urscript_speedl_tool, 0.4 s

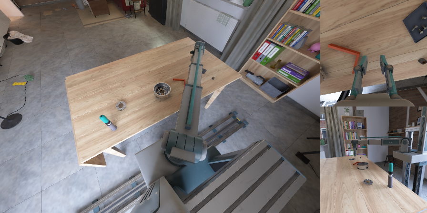R 324 725 886, 0 100 0, 96 0 26, 33. Base. Camera 844, 0 85 52, 100 0 0

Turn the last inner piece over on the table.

speedl(in_tool([0.000, 0.000, 0.000, 0.00, 0.00, 0.00]), a=5)
rq_move(167)
set_base([0.000, -0.165, 0.000])
